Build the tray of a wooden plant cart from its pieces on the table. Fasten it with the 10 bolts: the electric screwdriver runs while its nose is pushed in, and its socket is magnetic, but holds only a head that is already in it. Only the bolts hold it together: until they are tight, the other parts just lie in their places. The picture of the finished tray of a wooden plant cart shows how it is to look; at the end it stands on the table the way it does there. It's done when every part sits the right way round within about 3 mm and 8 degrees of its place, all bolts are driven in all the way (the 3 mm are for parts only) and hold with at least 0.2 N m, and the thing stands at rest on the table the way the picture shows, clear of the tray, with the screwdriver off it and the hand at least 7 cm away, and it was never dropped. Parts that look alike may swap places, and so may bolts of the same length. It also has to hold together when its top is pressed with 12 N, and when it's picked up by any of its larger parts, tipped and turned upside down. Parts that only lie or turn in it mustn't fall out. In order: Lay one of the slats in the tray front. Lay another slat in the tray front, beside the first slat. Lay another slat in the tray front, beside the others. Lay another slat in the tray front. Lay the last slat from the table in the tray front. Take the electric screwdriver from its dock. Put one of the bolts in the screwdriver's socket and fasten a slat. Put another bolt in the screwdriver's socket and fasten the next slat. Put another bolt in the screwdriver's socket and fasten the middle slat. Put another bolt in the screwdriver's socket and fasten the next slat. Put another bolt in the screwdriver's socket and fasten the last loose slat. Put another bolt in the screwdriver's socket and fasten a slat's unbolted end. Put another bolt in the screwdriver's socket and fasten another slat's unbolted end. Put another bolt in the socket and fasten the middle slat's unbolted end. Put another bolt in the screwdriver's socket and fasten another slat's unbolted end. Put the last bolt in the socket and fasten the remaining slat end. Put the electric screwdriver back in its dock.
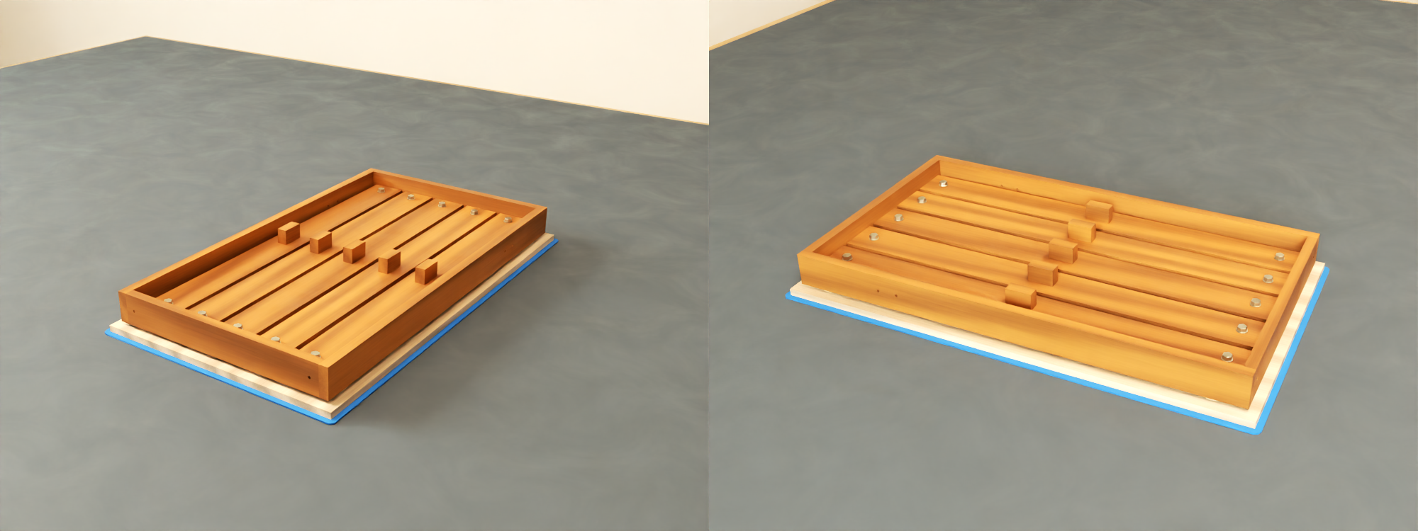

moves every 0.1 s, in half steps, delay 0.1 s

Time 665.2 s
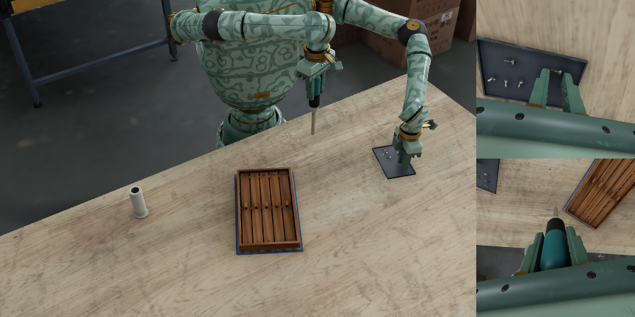C544 R537757580501600500430501429031e471713608 L613840589499600500515500401019e622757656

L499490502500548500500
L500492504500554500494
L501494507500556500500
L502494505500556500500
L501494503500556500500
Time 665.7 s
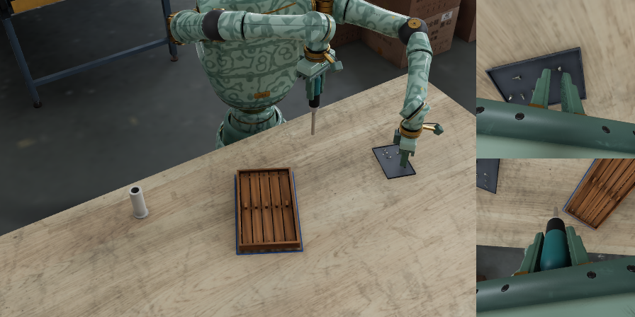C544 R537757580501600500430501429031e471713608 L614838590499600500467500406016e623757657

L501494503500556500497
L500494504500556500500e502498505
L500494504500556500500
L500492504498556499500
L502494505500556500497
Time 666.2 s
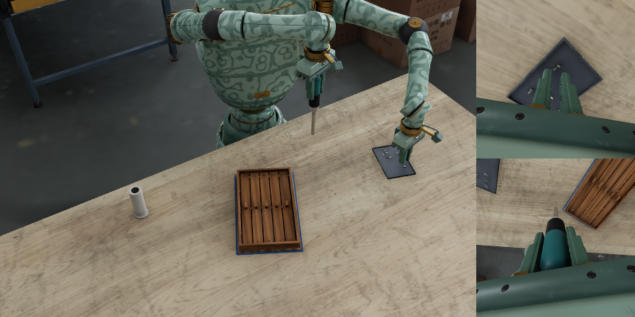C544 R537757580501600500430501429031e471713608 L614836590499600500422499437013e623758659

L503494503500556500500
L501496503500550500500
L500496504500538500500
L498496504500524500500
L499496502500510500500
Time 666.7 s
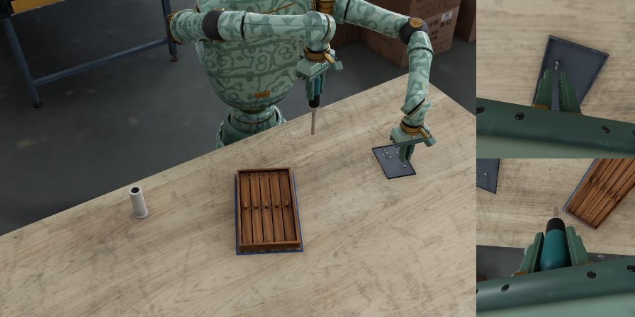C544 R537757580501600500430501429031e471713608 L614835591499600500403499477010e624759661

hold
hold
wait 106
L499502502
L499508502
L499514502
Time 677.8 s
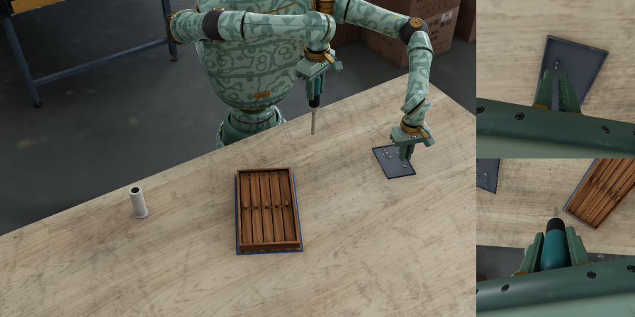C544 R537757580501600500430501429031e471713608 L614835591499600500402499480010e624759661

L499520502e498504495
L500524500
L500518500
L499512502
L499508502
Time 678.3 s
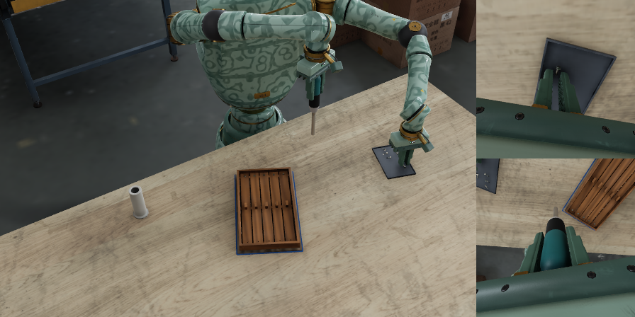C544 R537757580501600500430501429031e471713608 L614841591499600500402499479010e623761660

L499504502
hold
hold
L499502502500502500497
hold
L497502501499500502497
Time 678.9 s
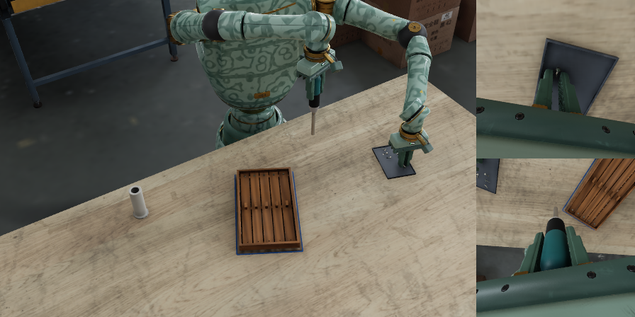C544 R537757580501600500430501429031e471713608 L615842591499600500402499480007e623762660

hold
hold
hold
L499502502500500500497
hold
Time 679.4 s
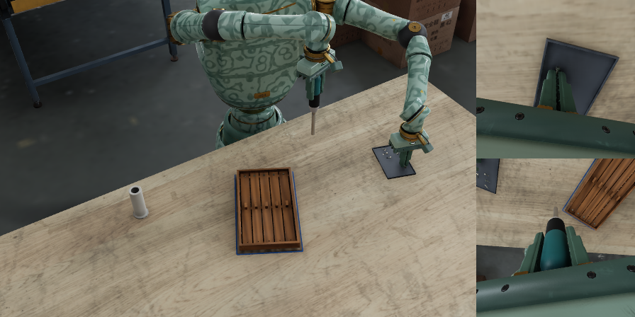C544 R537757580501600500430501429031e471713608 L615842591499600500402499480002e623762660

hold
L497502501500500500504
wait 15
L499498502
L499494502
L498484499497500501500
L495470498495500502500
L485458495488502501500
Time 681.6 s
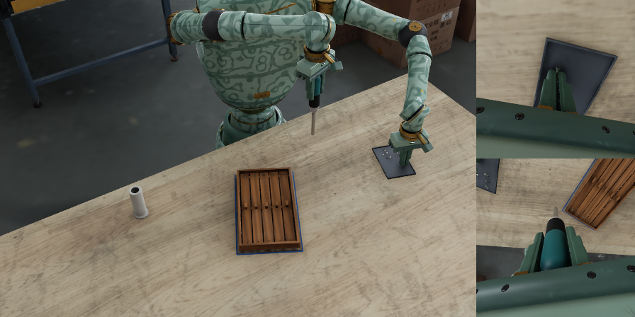C544 R537757580501600500430501429031e471713608 L614841591499600499402498480002e624761660

L471448491479504502500
L457444489471506502500
L440446486462508502500
L426452484457510503500
L413458483455510502500e509498528
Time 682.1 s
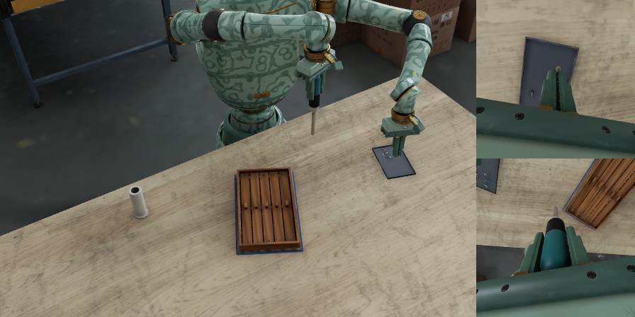C544 R537757580501600500430501429031e471713608 L605827589497597476401493486002e629757669

L405464481452510500500
L402468484452510500500
L401474486452508500500
L401478486450508499500
L401478486450508499500
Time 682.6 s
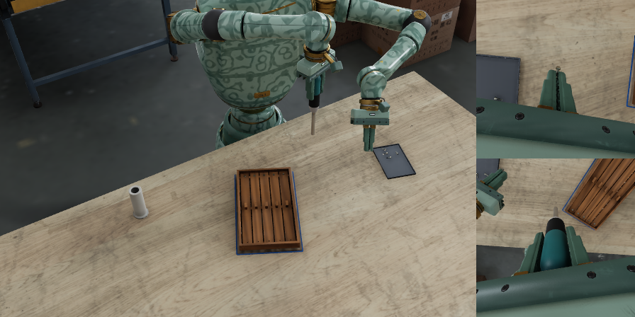C544 R537757580501600500430501429031e471713608 L579818584493578438401490498002e629761673

L401476486451508498500
L403474487450506495500
L407472487451504496500
L415472490455504497500e453568463
L424478494460502497500
